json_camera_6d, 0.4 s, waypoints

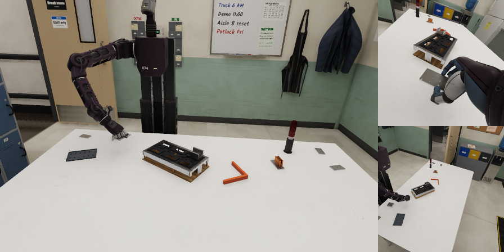R -360 60 1245, 19 71 67, 84 24 -49, 19, tips 15 18 91, 15 61 91, 6 38 53, -8 36 47, -18 35 42. Base. Camera 671, 2 -91 -41
{"arm": {"position": [-0.360, 0.060, 1.245], "rotation": [0.514, -0.657, 0.551, 0.836, 0.241, -0.493], "gripper": 0.019, "thumb": [0.015, 0.018, 0.091], "index": [0.015, 0.061, 0.091], "middle": [0.006, 0.038, 0.053], "ring": [-0.008, 0.036, 0.047], "little": [-0.018, 0.035, 0.042]}, "base": [0.000, 0.000, 0.000]}

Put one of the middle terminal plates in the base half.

{"arm": {"position": [-0.361, 0.060, 1.245], "rotation": [0.514, -0.658, 0.550, 0.836, 0.240, -0.493], "gripper": 0.004, "thumb": [0.016, 0.034, 0.085], "index": [0.017, 0.046, 0.085], "middle": [0.006, 0.037, 0.053], "ring": [-0.009, 0.035, 0.047], "little": [-0.018, 0.035, 0.042]}, "base": [-0.002, 0.004, 0.000]}
